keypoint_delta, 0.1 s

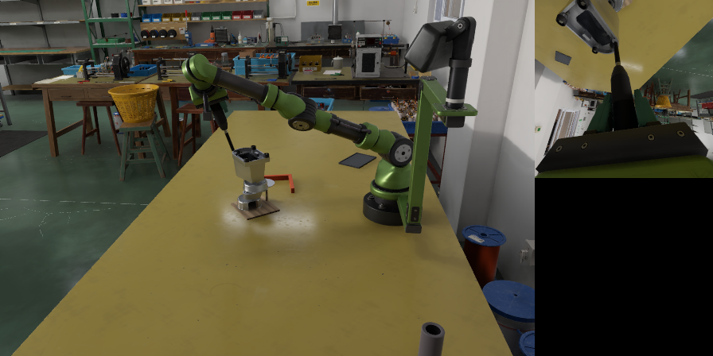R -161 303 1245, 9 66 75, -96 25 -10, 37. Camera 648, -1 39 92, 100 4 0

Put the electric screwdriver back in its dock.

R502494508467514491537495499
